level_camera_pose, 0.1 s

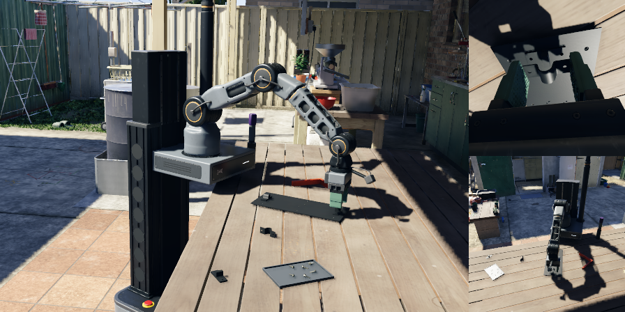R 358 522 1485, 1 100 -1, -45 0 -89, 54. Base. Camera 571, 1 25 97, 100 -3 0
R589631621501600499455500411054 B500500500

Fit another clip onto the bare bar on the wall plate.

R589632621501600499455500411044
